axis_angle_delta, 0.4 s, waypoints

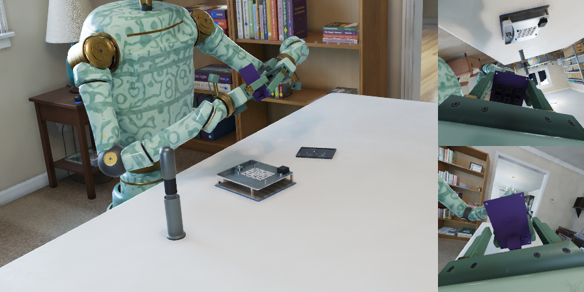R 442 73 1002, 12 97 21, 87 -20 45, 87. L 460 92 976, 0 -91 -42, 87 -21 45, 71. Base. Camera 1507 -1424 1476, -59 73 -34, 79 61 -8

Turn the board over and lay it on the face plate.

right position: -0.1 0.0 -0.1; rotation: 0.49 0.87 -0.05 0.2; gripper: 7.7
left position: 0.0 0.0 0.0; gripper: 6.5
base: 0.0 0.0 0.0
